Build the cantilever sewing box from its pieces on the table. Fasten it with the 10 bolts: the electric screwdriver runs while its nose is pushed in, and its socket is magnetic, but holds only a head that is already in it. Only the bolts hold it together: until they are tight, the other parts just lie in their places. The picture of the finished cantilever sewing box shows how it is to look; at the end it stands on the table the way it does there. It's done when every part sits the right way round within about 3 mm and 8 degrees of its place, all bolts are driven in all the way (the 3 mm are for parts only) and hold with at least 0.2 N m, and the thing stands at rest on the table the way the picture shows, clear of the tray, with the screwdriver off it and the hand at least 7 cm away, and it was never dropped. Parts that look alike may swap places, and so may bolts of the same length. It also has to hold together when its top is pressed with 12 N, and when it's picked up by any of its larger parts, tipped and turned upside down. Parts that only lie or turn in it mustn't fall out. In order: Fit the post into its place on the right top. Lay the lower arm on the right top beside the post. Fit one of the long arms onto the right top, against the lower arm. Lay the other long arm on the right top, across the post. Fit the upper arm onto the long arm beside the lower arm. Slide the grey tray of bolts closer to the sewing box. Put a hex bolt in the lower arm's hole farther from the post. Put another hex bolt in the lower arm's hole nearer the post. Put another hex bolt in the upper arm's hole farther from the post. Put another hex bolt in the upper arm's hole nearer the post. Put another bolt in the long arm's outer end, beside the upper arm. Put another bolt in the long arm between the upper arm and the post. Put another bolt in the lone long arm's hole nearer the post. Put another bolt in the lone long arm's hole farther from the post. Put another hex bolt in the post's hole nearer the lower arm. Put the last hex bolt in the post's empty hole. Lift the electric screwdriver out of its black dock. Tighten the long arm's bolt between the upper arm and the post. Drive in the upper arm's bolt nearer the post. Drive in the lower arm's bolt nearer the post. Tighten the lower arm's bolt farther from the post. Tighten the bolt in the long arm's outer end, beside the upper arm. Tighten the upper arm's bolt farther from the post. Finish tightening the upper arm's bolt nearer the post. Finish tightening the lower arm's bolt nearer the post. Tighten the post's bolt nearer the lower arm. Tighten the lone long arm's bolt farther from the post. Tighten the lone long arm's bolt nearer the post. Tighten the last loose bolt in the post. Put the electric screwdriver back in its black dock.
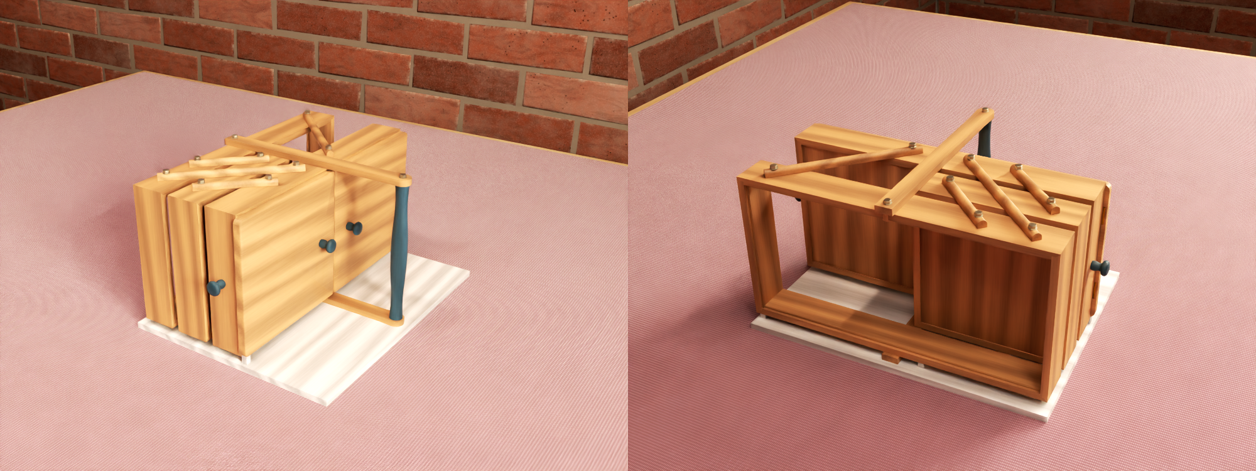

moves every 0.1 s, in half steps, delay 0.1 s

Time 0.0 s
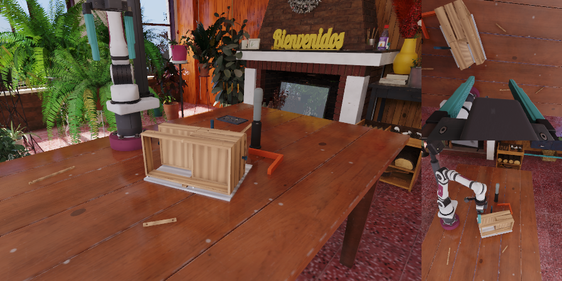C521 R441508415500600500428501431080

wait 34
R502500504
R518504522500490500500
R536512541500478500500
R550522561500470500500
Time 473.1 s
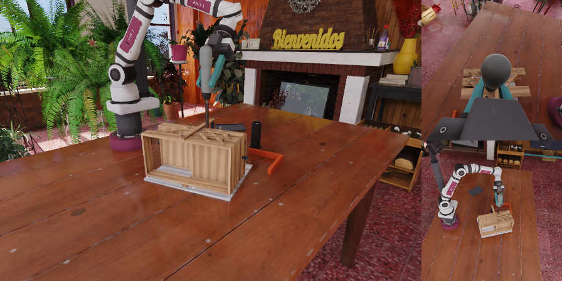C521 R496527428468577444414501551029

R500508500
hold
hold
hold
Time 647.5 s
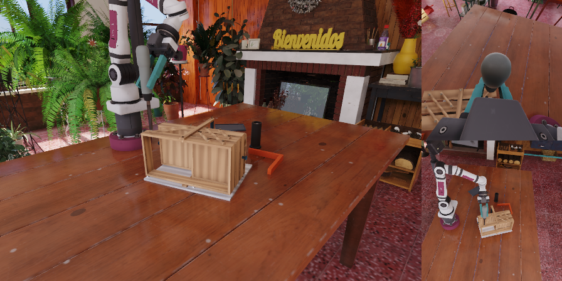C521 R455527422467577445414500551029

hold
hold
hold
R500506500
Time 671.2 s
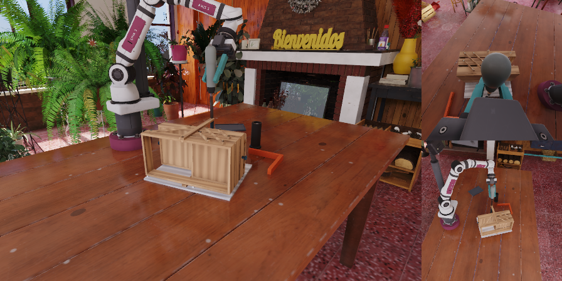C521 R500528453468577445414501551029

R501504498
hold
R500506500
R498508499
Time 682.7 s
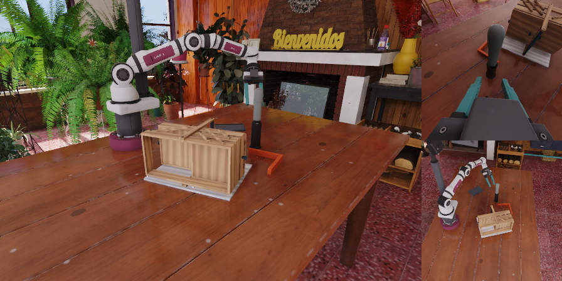C521 R545559506499576435400500502046

hold
hold
hold
hold
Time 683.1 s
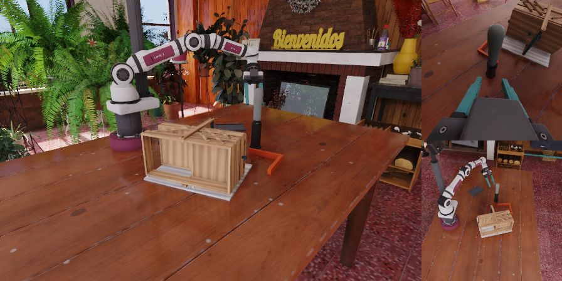C521 R545559507499576435400500502046

hold
hold
hold
hold
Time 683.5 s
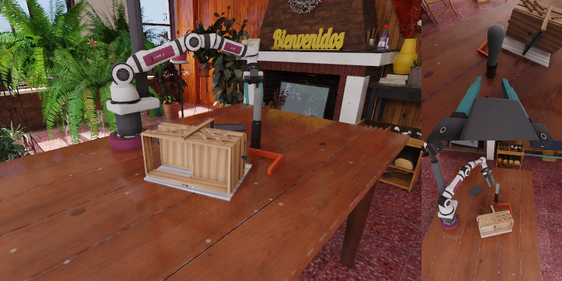C521 R545559507499576435400500502046

done
